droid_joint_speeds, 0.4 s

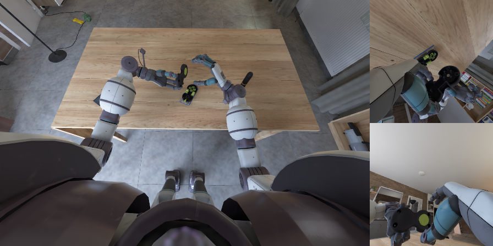R joints 15 12 -7 96 121 -51 -70, 617 -30 975, 26 93 -26, 47 11 88, 98, tips 21 -1 153, 34 117 155, 9 117 155. L joints 26 25 -13 94 93 -90 91, 568 69 957, -27 -94 22, -14 27 95, 67, tips 22 -15 153, 34 -103 154, 9 -103 154. Torso joints 551. Base. Camera 108 3 1504, 36 2 -93, 6 -100 0

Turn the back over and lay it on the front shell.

[0.00, 0.00, 0.00, 0.00, 0.00, 0.00, 0.00, 0.18, 0.000, 0.000, 0.000, 0.000, 0.000, 0.000, 0.000, 0.000, 0.000, -0.01, -0.02, 0.01, -0.01, 0.03, 0.01, 0.03, 0.56, 0.000, 0.000, 0.000, 0.000, 0.000, 0.000, 0.000, 0.000, 0.000, 0.000, 0.000, 0.000, 0.000]
